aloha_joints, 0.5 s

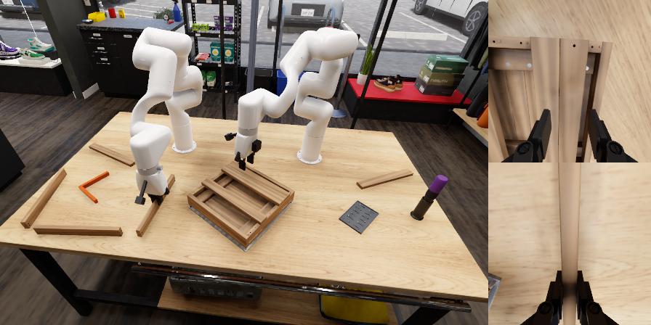R joints 46 12 -42 137 15 34 -3, 489 -309 59, 1 0 -100, -8 -100 0, 15. L joints 26 -7 23 138 5 49 -76, 324 25 150, -1 -1 -100, -85 52 1, 46. Camera 1147 87 807, -78 -7 -63, -11 99 3
[0.451, -0.121, 0.394, 2.404, 0.082, 0.855, -1.329, 0.52, 0.799, 0.218, -0.736, 2.394, 0.261, 0.599, -0.059, 0.17]

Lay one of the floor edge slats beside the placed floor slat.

[0.370, -0.080, 0.341, 2.212, 0.169, 1.136, -0.918, 0.63, 0.861, 0.098, -0.779, 2.282, 0.214, 0.859, 0.379, 0.00]
